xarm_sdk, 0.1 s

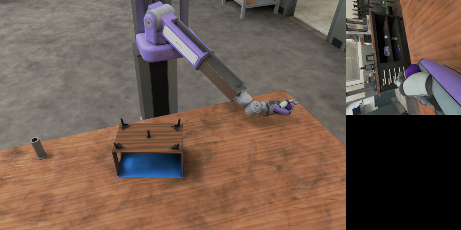R 595 556 118, -38 87 32, 57 49 -66, 0, tips 36 65 102, 19 31 73, 5 29 74, -8 26 69, -20 27 69. Base. Camera 1567 -364 1031, -74 20 -64, 29 96 -3
arm.set_servo_cartesian([595.0, 555.9, 117.7, -64.2, -42.6, 5.3])
arm.set_gripper_position(0)
arm.move_thumb(36.2, 65.3, 101.6)
arm.move_index(19.1, 31.4, 73.5)
arm.move_middle(5.1, 28.5, 73.8)
arm.move_ring(-8.3, 25.7, 69.3)
arm.move_little(-20.1, 27.2, 69.2)
base.move(0.0, 0.0, 0.0)

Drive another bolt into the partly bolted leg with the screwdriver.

arm.set_servo_cartesian([591.6, 552.5, 125.1, -55.3, -41.2, 3.9])
arm.move_thumb(34.2, 68.7, 99.9)
arm.move_index(20.0, 30.3, 63.6)
arm.move_middle(6.1, 29.5, 72.8)
arm.move_ring(-9.2, 28.7, 53.4)
arm.move_little(-17.1, 27.2, 53.1)
